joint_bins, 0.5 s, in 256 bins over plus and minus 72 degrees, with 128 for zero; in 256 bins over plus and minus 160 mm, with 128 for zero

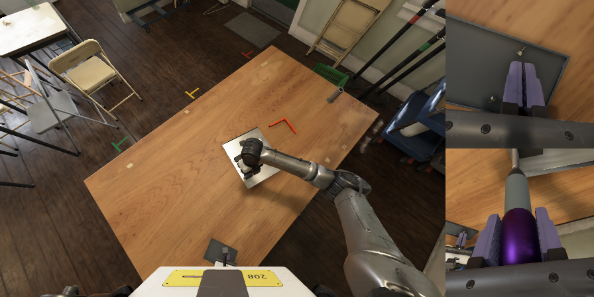R joints 42 31 -72 108 58 -103 42, 370 -128 199, -23 -11 -97, 48 -88 -1, 36. L joints -25 16 -77 97 -46 -69 75, -12 -17 22, 40 -10 -91, -25 -97 0, 2. Torso joints 519. Base. Head 0 69. Camera 216 0 883, 36 0 -93, 0 -100 0

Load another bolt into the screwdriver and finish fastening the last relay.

133 129 123 130 133 130 131 0 128 128 128 128 128 128 128 0 128 128 128 128 128 128
